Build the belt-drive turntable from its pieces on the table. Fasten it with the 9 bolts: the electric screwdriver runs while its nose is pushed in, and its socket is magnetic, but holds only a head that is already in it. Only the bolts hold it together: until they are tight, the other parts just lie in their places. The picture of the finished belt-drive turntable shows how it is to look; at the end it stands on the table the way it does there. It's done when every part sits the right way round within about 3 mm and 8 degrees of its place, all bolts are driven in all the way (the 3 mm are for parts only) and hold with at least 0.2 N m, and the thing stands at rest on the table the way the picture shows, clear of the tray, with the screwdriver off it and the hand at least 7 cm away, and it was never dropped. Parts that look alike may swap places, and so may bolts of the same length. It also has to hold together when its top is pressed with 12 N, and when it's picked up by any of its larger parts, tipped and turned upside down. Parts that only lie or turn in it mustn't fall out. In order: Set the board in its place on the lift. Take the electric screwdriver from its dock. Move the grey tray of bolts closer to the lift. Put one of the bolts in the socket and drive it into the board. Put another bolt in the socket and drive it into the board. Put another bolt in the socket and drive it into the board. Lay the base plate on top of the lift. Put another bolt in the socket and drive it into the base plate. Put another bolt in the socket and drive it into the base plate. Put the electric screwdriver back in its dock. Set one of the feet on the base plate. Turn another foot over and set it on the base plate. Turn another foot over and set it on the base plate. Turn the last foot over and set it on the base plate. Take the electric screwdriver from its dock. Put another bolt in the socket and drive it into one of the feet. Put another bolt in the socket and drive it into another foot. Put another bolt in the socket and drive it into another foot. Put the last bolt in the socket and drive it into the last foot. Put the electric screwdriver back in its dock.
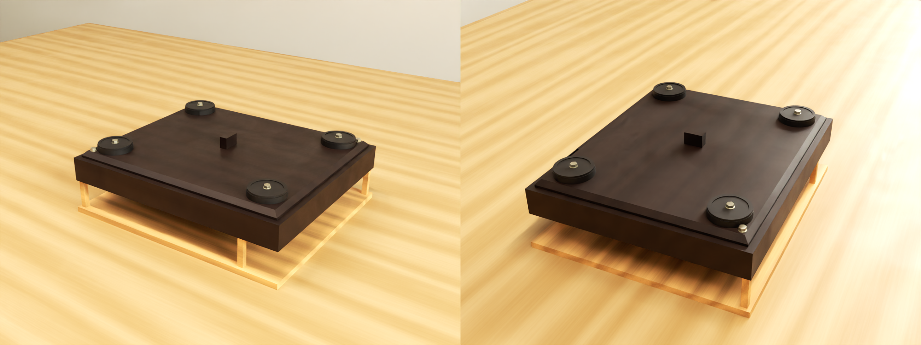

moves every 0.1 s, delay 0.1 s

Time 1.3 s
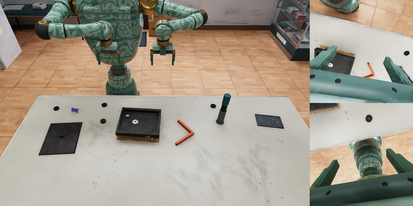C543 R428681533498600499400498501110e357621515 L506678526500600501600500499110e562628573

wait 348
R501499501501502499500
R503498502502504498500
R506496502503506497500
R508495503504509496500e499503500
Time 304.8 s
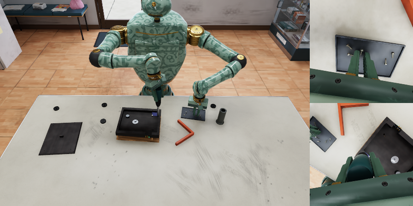C543 R501702476518596480431498428037e421653502 L559746489501600499404501527011e617675527

hold
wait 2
L500501500
L501503500
L501504500
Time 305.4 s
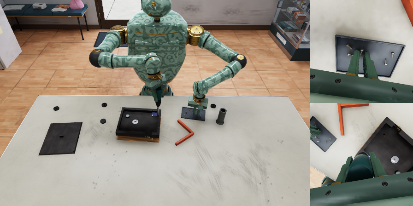C543 R501702476518596480431498428037e421653502 L559746489501600499404501527011e617675527

L500500500
hold
L500499500
hold
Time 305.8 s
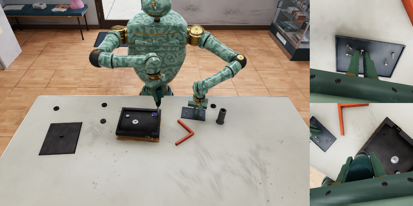C543 R501702476518597481431498428037e421653502 L559747488501600499404501527011e617675527

hold
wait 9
L500496500
L500492501500500500503
L500489500500493500500
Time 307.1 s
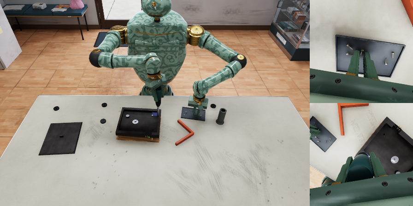C543 R501702476518596480431498428037e421653502 L559746489501600499404501527011e618675527

L501489499500484500496
L503492498500477500500
L504497497500473500497
L504500497500471500500
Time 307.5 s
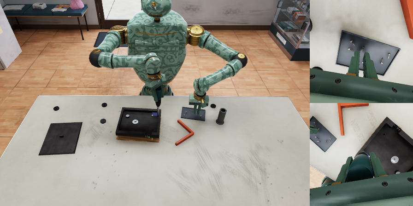C543 R501702476518596480431498428037e421653502 L559742488501600499400501506010e618674528

L504500497500470500500
L503500497500470500500
L503499497500470500500
L503499498500472500500
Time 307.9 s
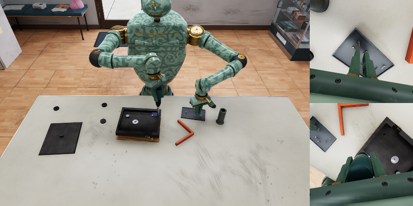C543 R501702476518596480431498428037e421653502 L561742487501600499408501462008e619676529

L503500498500475500500
L502502498500483500500
L501504499500491500500
L501504500500496500500
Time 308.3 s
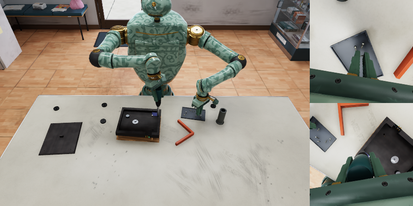C543 R501702476518596480431498428037e421653502 L562742486501600500427501431008e619678530

hold
hold
hold
hold
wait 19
